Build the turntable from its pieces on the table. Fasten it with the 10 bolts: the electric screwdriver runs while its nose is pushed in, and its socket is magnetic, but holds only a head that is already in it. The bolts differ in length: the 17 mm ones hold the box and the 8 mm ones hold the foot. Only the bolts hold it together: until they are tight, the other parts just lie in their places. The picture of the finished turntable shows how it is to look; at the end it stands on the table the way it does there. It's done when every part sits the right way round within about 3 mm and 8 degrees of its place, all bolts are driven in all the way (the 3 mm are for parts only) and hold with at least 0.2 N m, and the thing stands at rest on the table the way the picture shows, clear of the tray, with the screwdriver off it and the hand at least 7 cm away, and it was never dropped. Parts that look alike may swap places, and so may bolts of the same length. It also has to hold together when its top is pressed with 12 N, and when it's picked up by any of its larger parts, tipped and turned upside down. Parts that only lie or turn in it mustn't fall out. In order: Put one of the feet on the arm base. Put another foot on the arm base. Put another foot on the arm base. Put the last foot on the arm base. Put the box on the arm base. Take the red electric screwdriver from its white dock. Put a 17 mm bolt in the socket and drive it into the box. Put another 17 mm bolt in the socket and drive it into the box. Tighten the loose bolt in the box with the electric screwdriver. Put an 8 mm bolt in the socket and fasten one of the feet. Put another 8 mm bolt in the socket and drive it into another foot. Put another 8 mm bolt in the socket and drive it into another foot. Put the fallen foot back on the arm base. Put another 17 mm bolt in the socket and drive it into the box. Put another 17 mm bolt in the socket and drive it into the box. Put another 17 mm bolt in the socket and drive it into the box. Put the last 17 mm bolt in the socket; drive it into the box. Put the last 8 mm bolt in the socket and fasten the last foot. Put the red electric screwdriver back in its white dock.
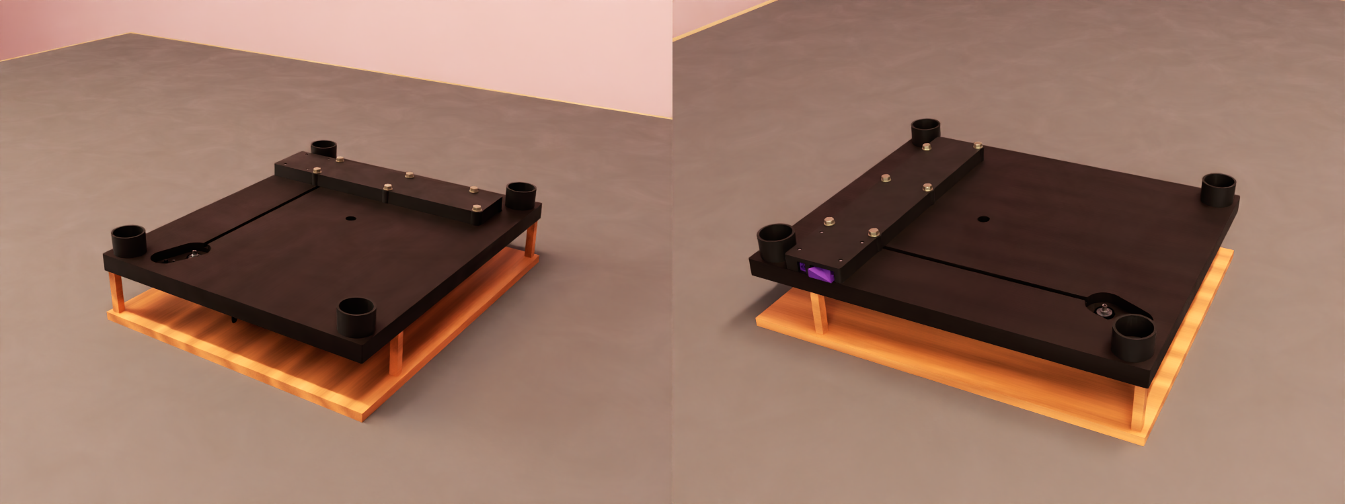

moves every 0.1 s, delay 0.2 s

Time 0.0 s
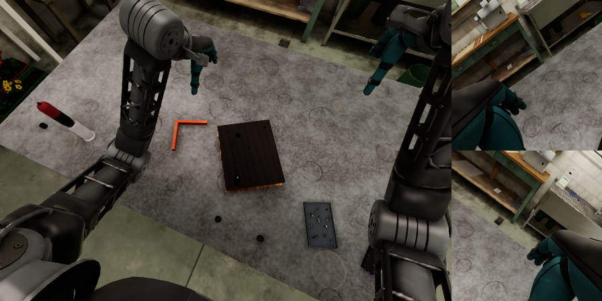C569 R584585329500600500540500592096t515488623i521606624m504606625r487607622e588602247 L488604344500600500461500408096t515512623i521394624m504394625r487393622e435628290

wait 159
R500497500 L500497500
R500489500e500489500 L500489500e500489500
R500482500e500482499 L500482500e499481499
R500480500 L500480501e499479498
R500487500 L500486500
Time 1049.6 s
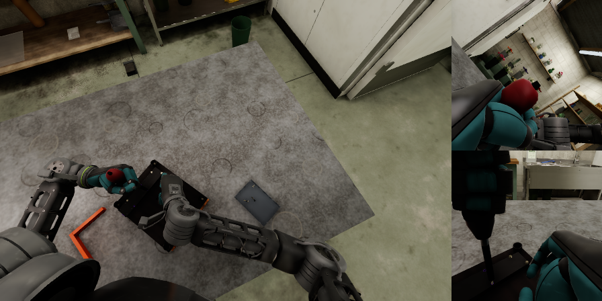C569 R446659275450587499499500600007t517532606i518563607m506544574r490541566e557634224 L441622264568498427427501432000t534434601i520461567m506462567r491465561e381617195

hold
hold
Lm500493492
Lt499498499e515512498
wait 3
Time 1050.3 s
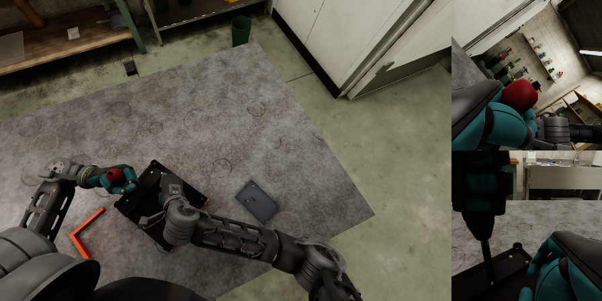C569 R446659275450587499499500600007t517532606i518563607m506544574r490541566e557634224 L441622264568498427427501432000t534435601i520461567m506462567r491465561e383619194

L499500500
L500501500
L500502500
L500502500
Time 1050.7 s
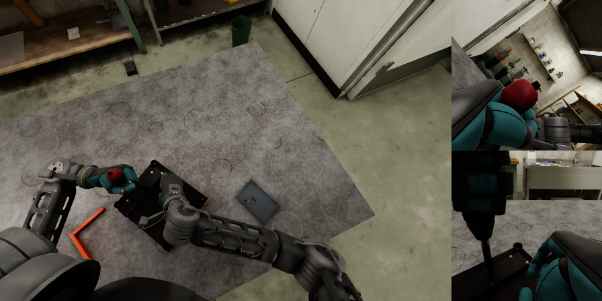C569 R446659275450587499499500600007t517532606i518563607m506544574r490541566e557634224 L441622264568498427427501432000t534435602i520461567m506462567r491465561e385620194

hold
L500501501t500497499m499494491
L500501501
hold
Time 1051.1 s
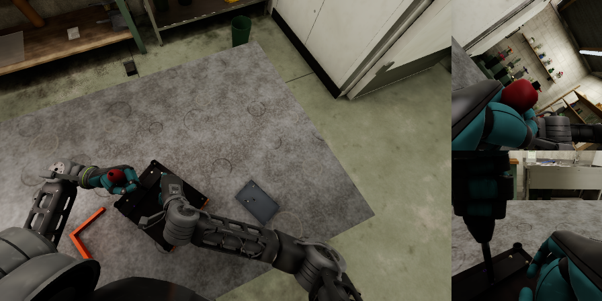C569 R446659275450587499499500600007t517532606i518563607m506544574r490541566e557634224 L441623264568498427427501432000t534435602i520461567m506462567r491465561e385621194

Lt499497498r499492494
hold
Lt499497497
Lm500494491
hold
hold
Lm501493491
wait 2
Lt498498498
hold
L500501501500500500500
L500502501500500499500t499498499r499493493
L499503500499500499500
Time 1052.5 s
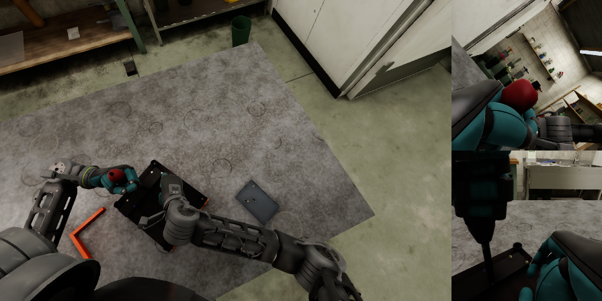C569 R446659275450587499499500600007t517532606i518563607m506544574r490541566e557634224 L441623264568498427427501432000t534435601i520461567m506462567r490465561e385621194

L500503500
L500504500
Lm500494491
L500503499499500499500t499497499
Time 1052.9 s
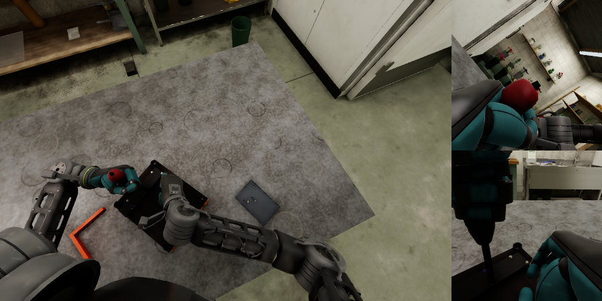C569 R446659275450587499499500600007t517532606i518563607m506544574r490541566e557634224 L441624265568497427427501432000t534435601i520461567m506462567r490465561e385621194

hold
L500503500m499493491r500492494
hold
L500503500
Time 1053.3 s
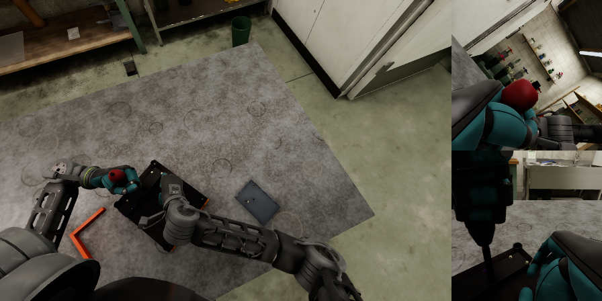C569 R446659275450587499499500600007t517532606i518563607m506544574r490541566e557634224 L441624265568497427427501432000t534435602i520461567m506462567r490466561e385621194

L501503500
hold
Lr499492494
hold
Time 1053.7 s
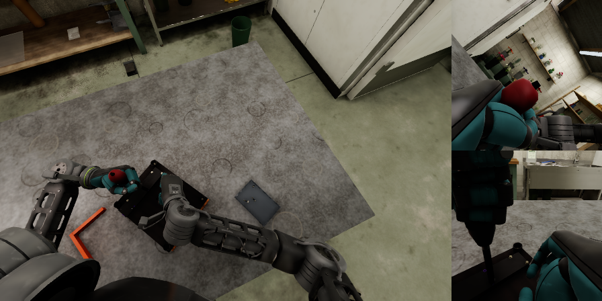C569 R446659275450587499499500600007t517532606i518563607m506544574r490541566e557634224 L441624265568497427427501432000t534435602i520461567m505462567r491465561e385621194

hold
L499503500
Lm500493492
hold
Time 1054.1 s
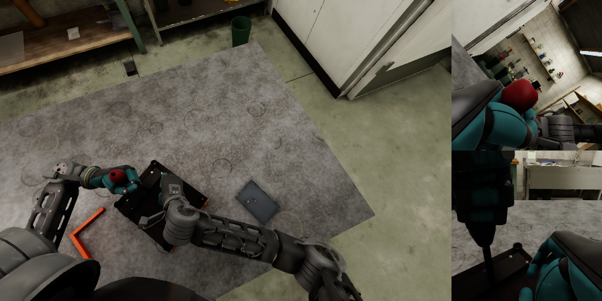C569 R446659275450587499499500600007t517532606i518563607m506544574r490541566e557634224 L441624265568497427427501432000t534435602i520461567m505462567r491465561e385621194

hold
L500503500
L500503499t500497497
hold
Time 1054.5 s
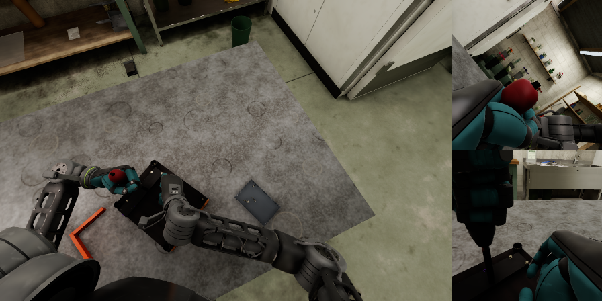C569 R446659275450587499499500600007t517532606i518563607m506544574r490541566e557634224 L441624265568497427427501432000t534435602i520461567m505462567r491465561e385621194

hold
Lt499497498
hold
L500503500
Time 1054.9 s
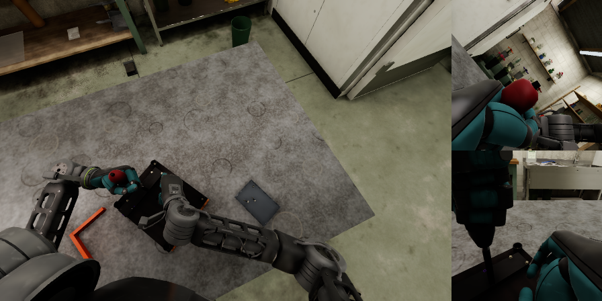C569 R446659275450587499499500600007t517532606i518563607m506544574r490541566e557634224 L441625264568497427427501432000t535434601i520461567m505462567r491465561e385621194

Lm501494491
hold
L501503500t498498499
hold
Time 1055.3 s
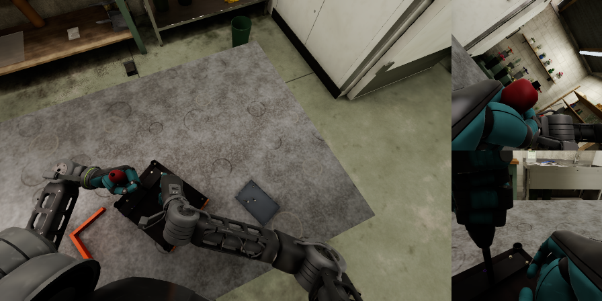C569 R446659275450587499499500600007t517532606i518563607m506544574r490541566e557634224 L441625264568497427427501432000t535434601i520461567m506462567r491465561e385621194

hold
L500503499m500493491
hold
hold
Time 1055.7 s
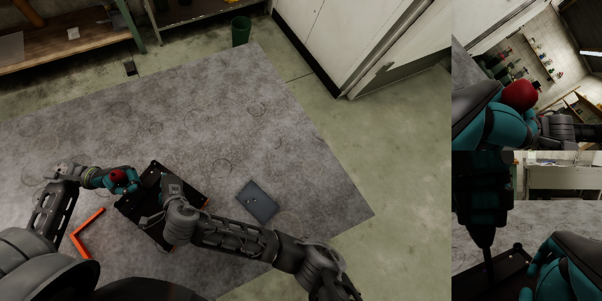C569 R446659275450587499499500600007t517532606i518563607m506544574r490541566e557634224 L441625265568497427427501432000t534435601i520461567m506462567r491465561e385621194

L500503500m499494491
hold
hold
hold
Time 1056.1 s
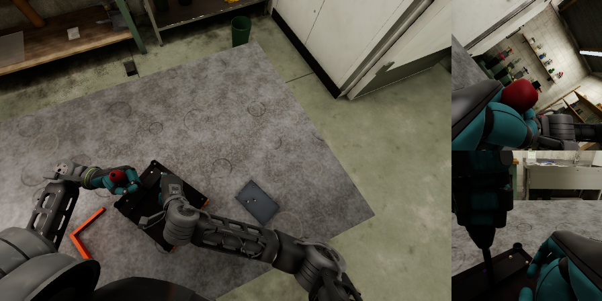C569 R446659275450587499499500600007t517532606i518563607m506544574r490541566e557634224 L441625264568497427427501432000t534435601i520461567m506462567r491465561e385621194

Lt499498499
hold
hold
hold
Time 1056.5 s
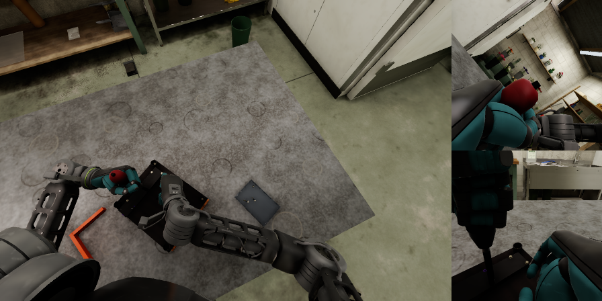C569 R446659275450587499499500600007t517532606i518563607m506544574r490541566e557634224 L441625265568497427427501432000t534435602i520461567m505462567r491465561e385621194

L500503500
hold
L500503499
L501503499t499497499
